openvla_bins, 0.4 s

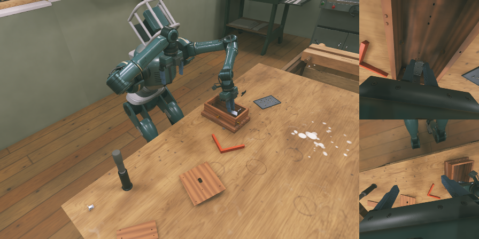R -34 -210 1129, 5 76 64, 69 -49 53, 110. L 296 -61 1323, 23 85 47, 72 -48 51, 23. Base. Camera 905, -5 -76 -65

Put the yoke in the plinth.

128 128 128 128 128 128 255 129 141 139 128 128 128 0 128 128 128
